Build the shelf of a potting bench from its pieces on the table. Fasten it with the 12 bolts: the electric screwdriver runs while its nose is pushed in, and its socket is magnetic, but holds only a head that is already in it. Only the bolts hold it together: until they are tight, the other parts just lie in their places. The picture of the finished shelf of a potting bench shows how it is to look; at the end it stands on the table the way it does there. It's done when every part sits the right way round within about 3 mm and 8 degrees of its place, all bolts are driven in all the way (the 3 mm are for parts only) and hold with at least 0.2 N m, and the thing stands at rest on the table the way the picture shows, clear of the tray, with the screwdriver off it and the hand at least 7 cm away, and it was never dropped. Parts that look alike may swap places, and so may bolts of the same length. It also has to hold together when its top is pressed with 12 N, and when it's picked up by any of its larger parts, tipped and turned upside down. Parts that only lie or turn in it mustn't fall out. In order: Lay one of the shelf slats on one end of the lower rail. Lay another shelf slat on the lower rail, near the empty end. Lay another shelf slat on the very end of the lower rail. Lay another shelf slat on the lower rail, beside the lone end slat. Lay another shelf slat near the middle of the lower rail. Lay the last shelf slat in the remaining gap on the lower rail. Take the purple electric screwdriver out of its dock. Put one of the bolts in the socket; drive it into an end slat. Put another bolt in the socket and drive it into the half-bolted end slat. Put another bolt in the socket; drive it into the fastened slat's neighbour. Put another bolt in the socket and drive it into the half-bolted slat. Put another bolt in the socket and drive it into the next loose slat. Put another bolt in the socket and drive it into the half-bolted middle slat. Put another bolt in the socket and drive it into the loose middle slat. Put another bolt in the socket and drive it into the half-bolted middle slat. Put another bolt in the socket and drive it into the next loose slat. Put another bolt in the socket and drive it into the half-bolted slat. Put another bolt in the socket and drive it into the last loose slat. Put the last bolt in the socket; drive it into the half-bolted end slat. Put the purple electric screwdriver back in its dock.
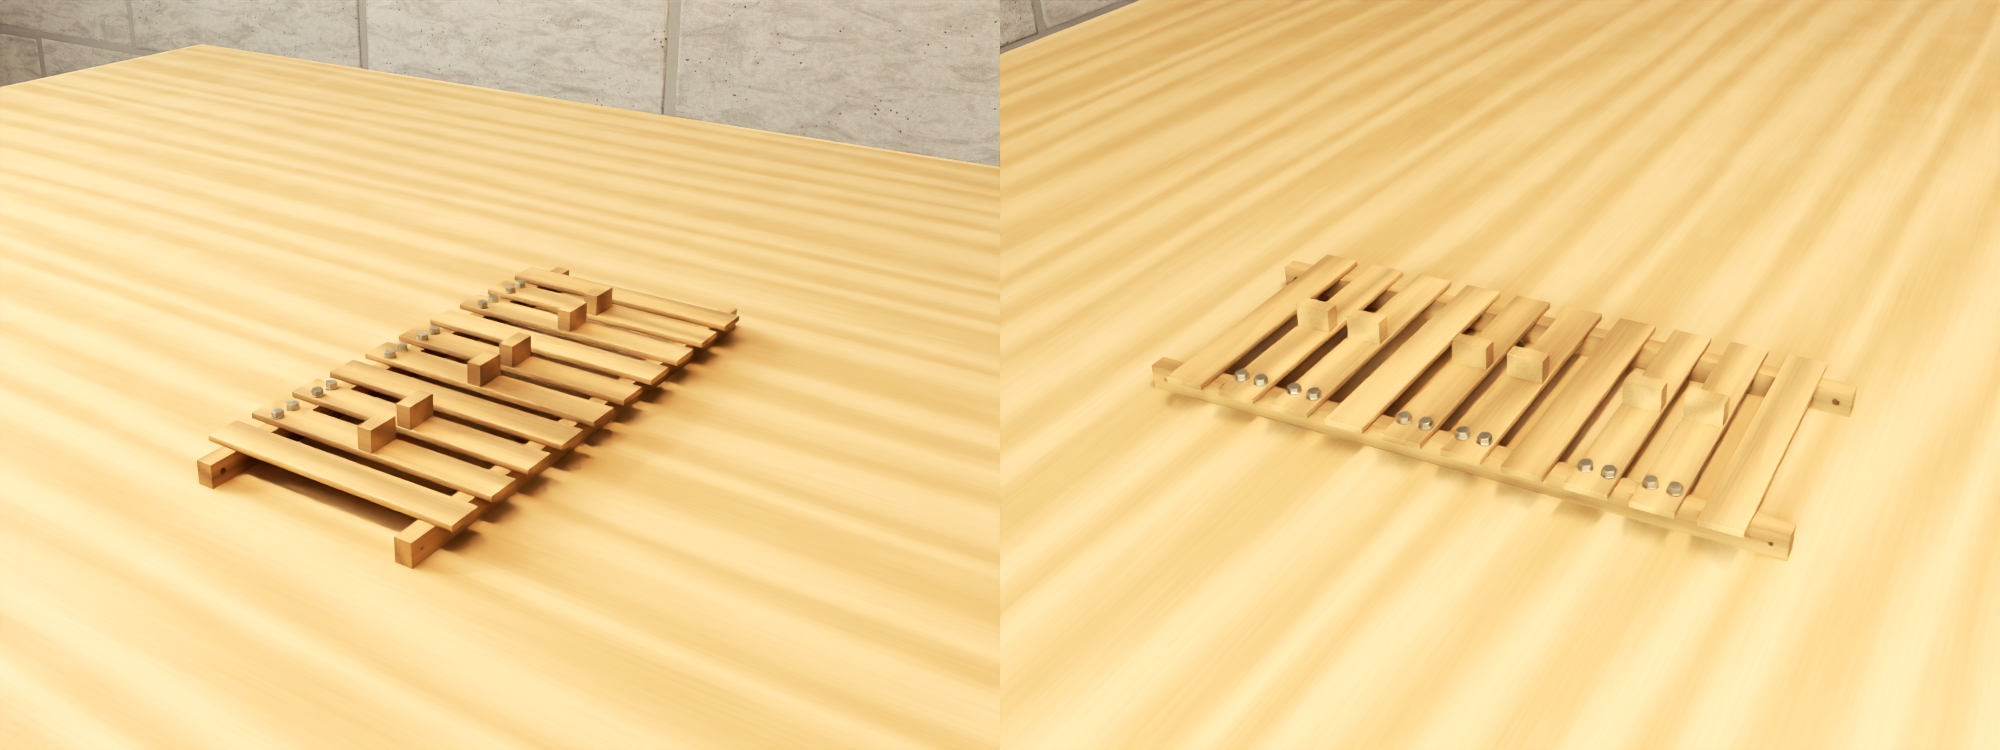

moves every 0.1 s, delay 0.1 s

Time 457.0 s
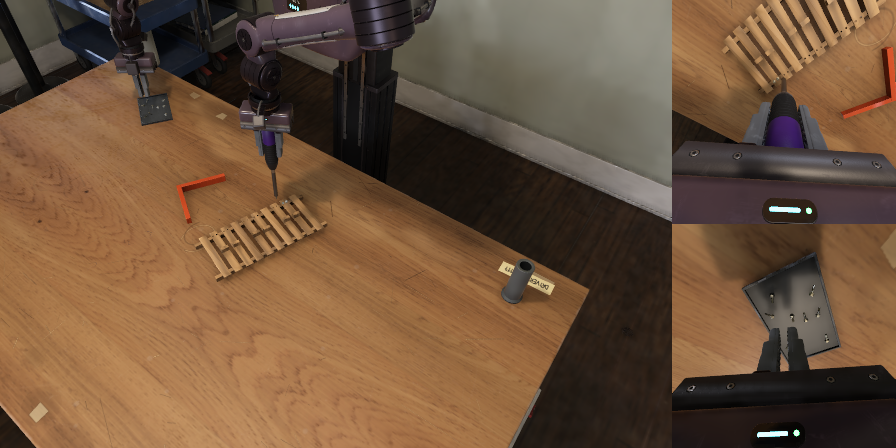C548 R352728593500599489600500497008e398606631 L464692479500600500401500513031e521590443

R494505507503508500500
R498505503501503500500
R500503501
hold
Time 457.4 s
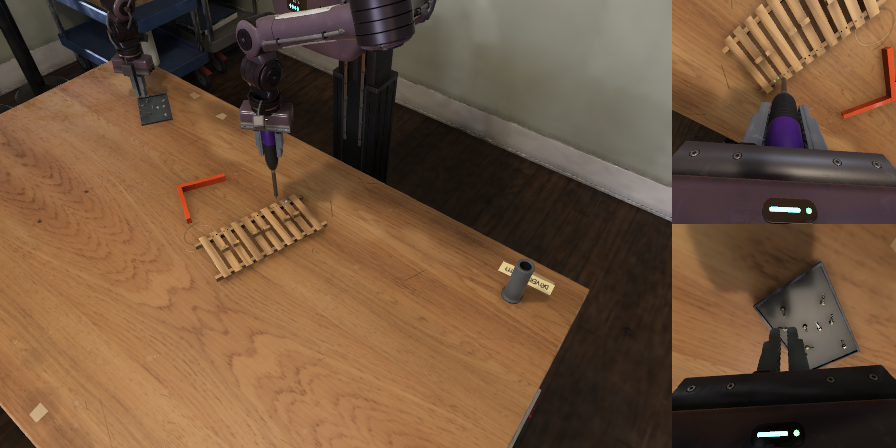C548 R349731596499600493599500486008e396608629 L464692479500600500401500513031e521590442

hold
hold
hold
hold
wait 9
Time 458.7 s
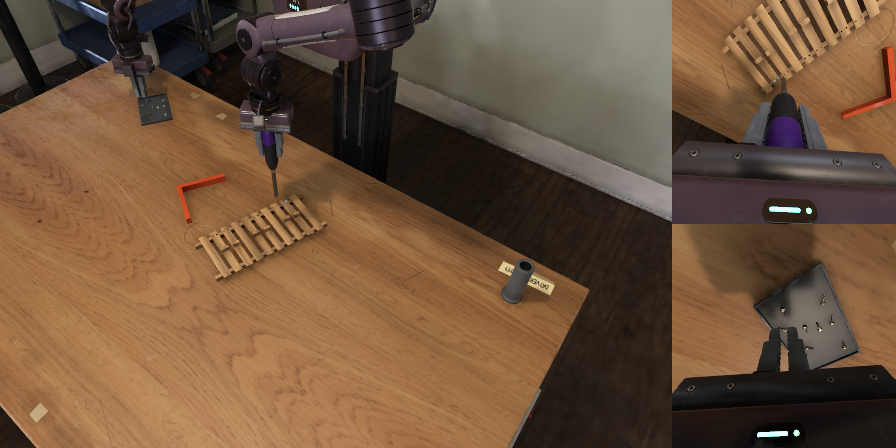C548 R349731596499600493599500486008e396608629 L464692479500600500401500513031e521590442

hold
hold
hold
hold
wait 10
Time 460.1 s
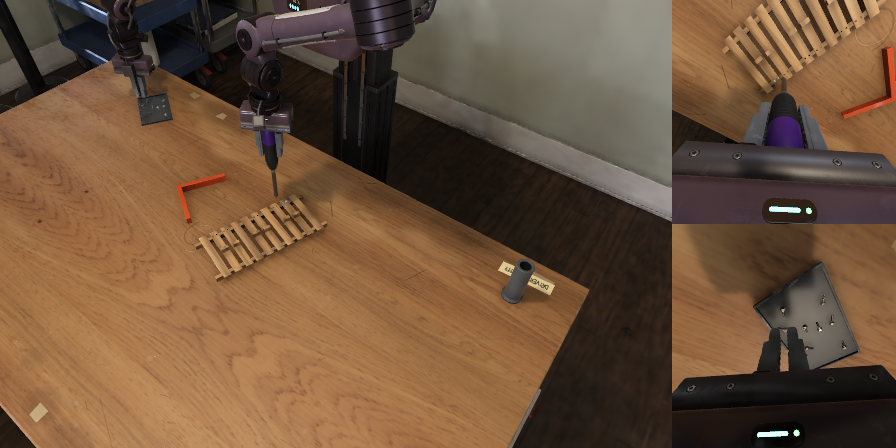C548 R349731596499600493599500486008e396608629 L464692479500600500401500513031e521590442

hold
hold
hold
hold
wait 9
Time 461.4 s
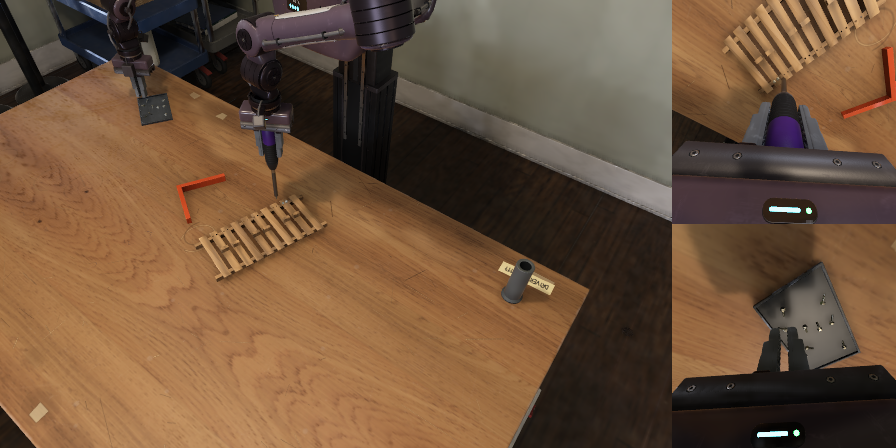C548 R349731596499600493599500486008e396608629 L464692479500600500401500513031e521590442

hold
hold
hold
hold
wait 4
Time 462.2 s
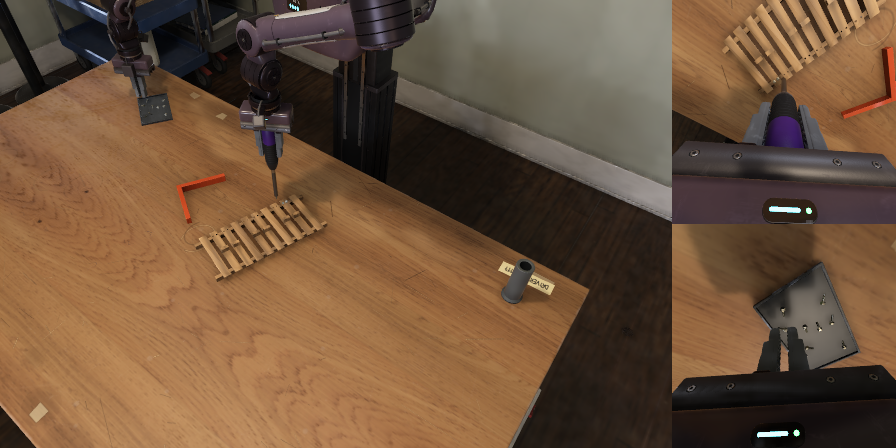C548 R349731596499600493599500486008e396608629 L464692479500600500401500513031e521590442

hold
hold
hold
hold
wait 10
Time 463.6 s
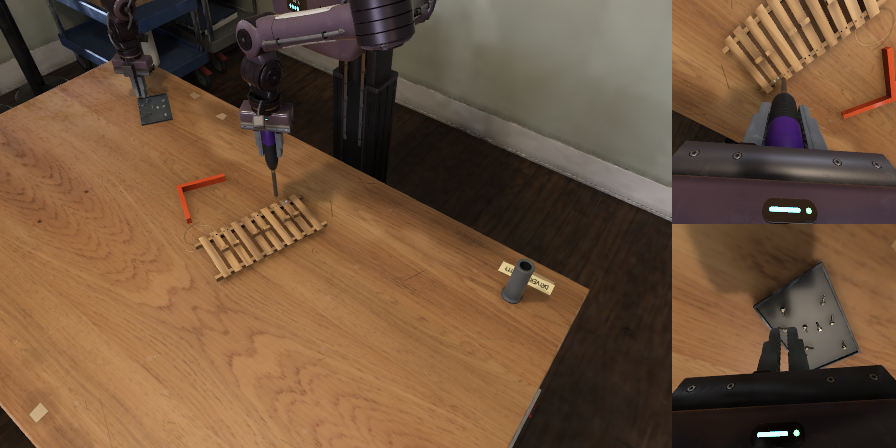C548 R349731596499600493599500486008e396608629 L464692479500600500401500513031e521590442

hold
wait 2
R502499501 L502500500
R502501502500501500500 L501502500
R502504503 L501505499
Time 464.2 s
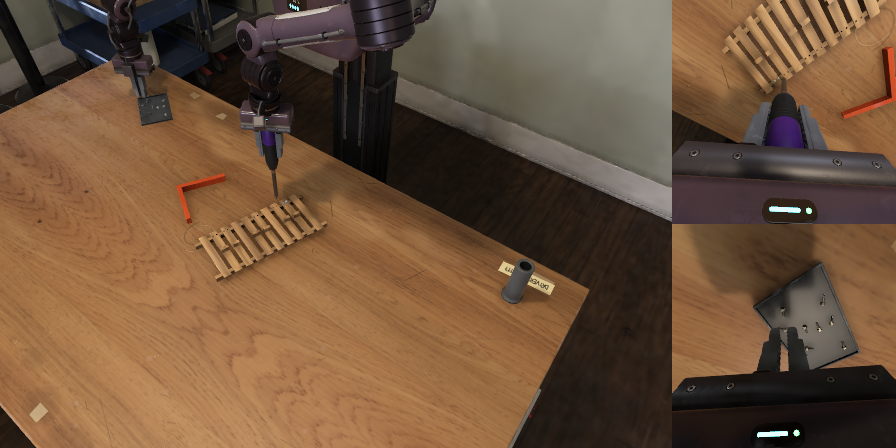C548 R349731596499600493599500486008e396608629 L464692479500600500401500513031e521590442

R501508504 L501507499
R501511504 L501508499
R501510503 L502507500
R501508502 L502506500
